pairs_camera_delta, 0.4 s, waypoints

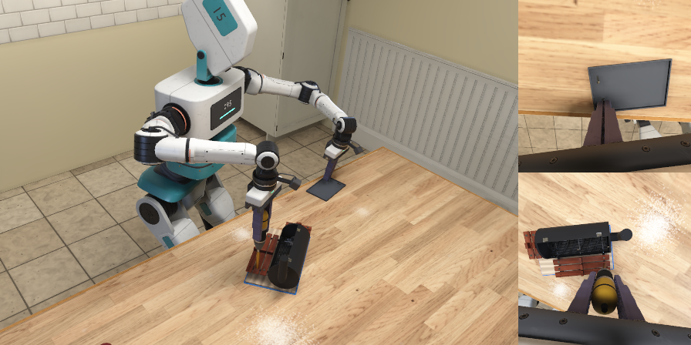R 5 171 1383, -6 83 55, -47 46 -75, 36. L 276 18 1953, -20 76 62, -59 41 -69, 2. Base. Camera 1094, 6 -83 -55

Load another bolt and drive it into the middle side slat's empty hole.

R: position x=+0 y=+5 z=+3 rotation rx=+0.0 ry=+0.2 rz=+0.0 grip=-10 | L: position x=+0 y=+1 z=+0 grip=-2 | base forward=+0 left=+0 turn_left=+0.0
